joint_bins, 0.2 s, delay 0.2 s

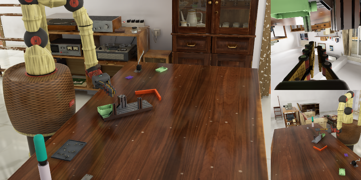R joints -31 0 91 85 -103 83 0, 475 -48 136, 69 -72 -11, 73 68 7, 6. Torso joints 226. Base. Camera 1052 -1520 809, -27 88 -39, 96 27 -4

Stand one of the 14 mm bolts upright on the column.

126 133 128 122 129 128 128 12 128 128 128 128
